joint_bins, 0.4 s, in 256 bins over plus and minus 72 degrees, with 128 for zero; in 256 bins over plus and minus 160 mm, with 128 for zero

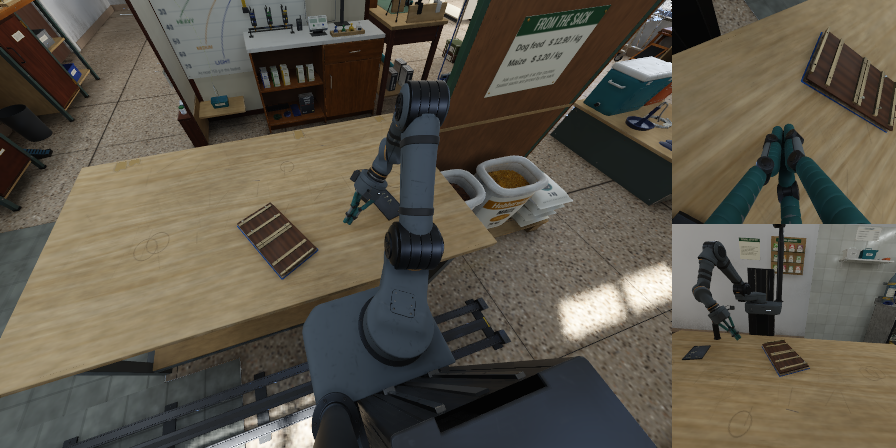R joints 33 -16 39 118 22 55 -69, 466 -37 78, -14 49 -86, -8 86 51, 4. Torso joints 716. Base. Camera 8 148 778, 54 -16 -83, -29 -96 0

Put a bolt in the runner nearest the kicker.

124 125 139 130 147 142 102 0 128 128 128 128
